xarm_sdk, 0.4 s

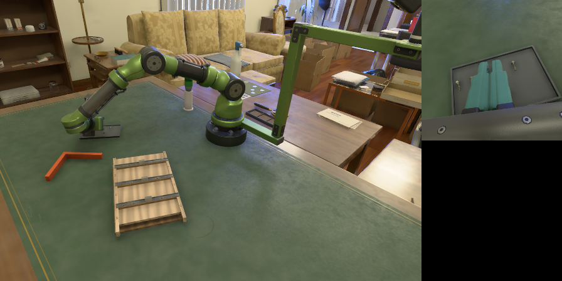R 390 -329 807, -56 -67 -49, -77 64 0, 5. Camera 721 629 1331, -60 -60 -53, -73 69 5
arm.set_servo_cartesian([389.7, -329.5, 806.5, -179.6, -61.0, -130.1])
arm.set_gripper_position(41)

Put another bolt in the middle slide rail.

arm.set_servo_cartesian([382.4, -247.4, 842.5, -180.1, -46.6, -126.8])
arm.set_gripper_position(0)
